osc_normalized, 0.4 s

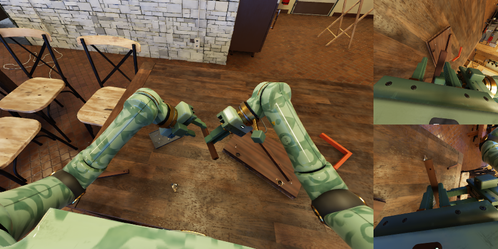R 402 -21 970, -29 64 -71, -29 65 71, 14. L 435 27 971, 29 -64 -71, 29 -65 70, 40. Base. Camera 130 12 1396, 60 10 -79, 16 -99 0

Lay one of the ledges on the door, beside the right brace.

[0.246, -0.287, -0.016, -0.328, 0.082, -0.254, 1.00, -0.134, 0.326, 0.010, 0.052, 0.206, 0.192, 0.34, 0.000, 0.000, 0.000]
